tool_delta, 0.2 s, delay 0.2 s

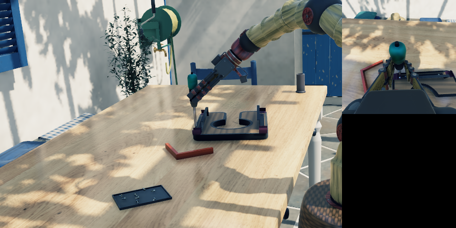R 58 424 1796, -73 67 12, 17 1 98, 30. Base. Camera 591, -2 26 96, 100 8 0

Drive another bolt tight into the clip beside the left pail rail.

R496499504500500500470 B500500500
